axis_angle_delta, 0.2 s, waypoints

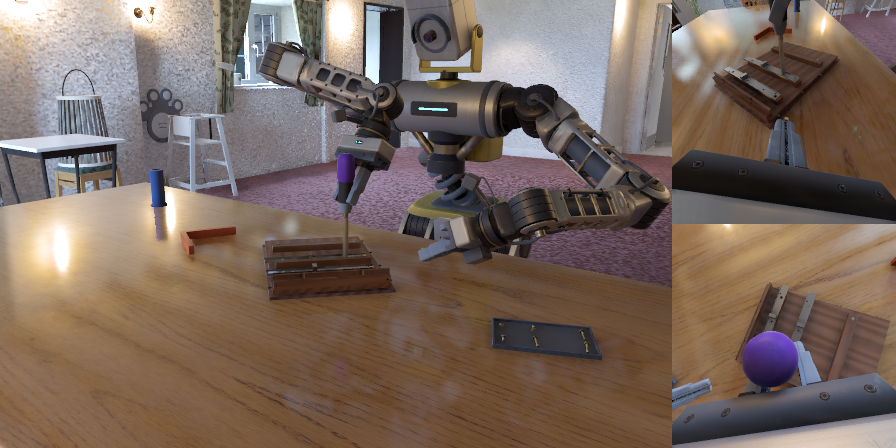R 433 -11 913, 51 -10 -86, -19 -98 0, 29. L 439 175 834, -1 -86 -51, -95 17 -26, 2. Base. Camera 1312 636 1151, -77 -59 -26, -61 79 0

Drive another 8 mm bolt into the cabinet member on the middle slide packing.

right position: 0.0 0.0 -0.4; rotation: 0.51 0.85 -0.13 0.3; gripper: 0.0
left position: -2.0 -4.4 0.7; rotation: -0.76 0.59 0.29 15.5; gripper: 0.0
